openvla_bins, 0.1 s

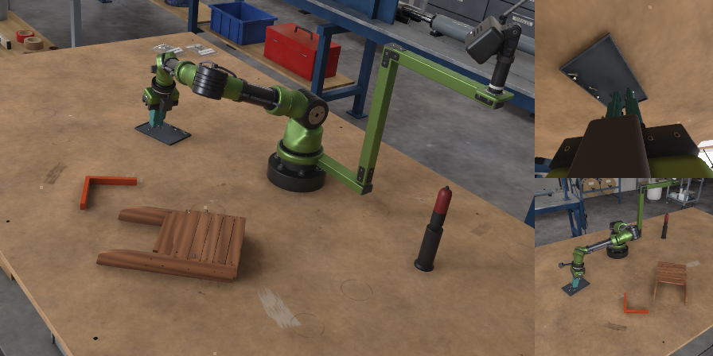R -337 -171 1981, -26 69 67, -81 22 -54, 11. Camera 1696, 11 -85 -51

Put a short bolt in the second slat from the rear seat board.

123 125 134 128 126 127 30
